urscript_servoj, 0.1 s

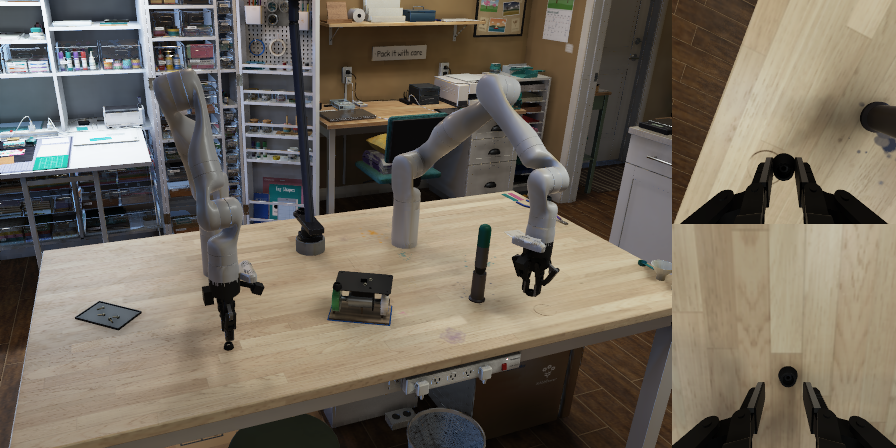R joints -21 38 -21 110 21 36 77, 478 -377 57, 0 0 -100, 100 0 0, 41. L joints -23 46 -16 82 14 53 68, 592 456 84, 1 0 -100, -91 -42 0, 23. Camera 1773 -579 891, -86 33 -39, 35 94 1
servoj([-0.3634, 0.6643, -0.3598, 1.9159, 0.3750, 0.6274, 1.3372]) # right
rq_move(133) # right
servoj([-0.3971, 0.8074, -0.2874, 1.4338, 0.2510, 0.9326, 1.1855]) # left
rq_move(185) # left

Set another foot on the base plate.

servoj([-0.3051, 0.8029, -0.2996, 1.4067, 0.2537, 0.9647, 1.1381]) # left
rq_move(255) # left
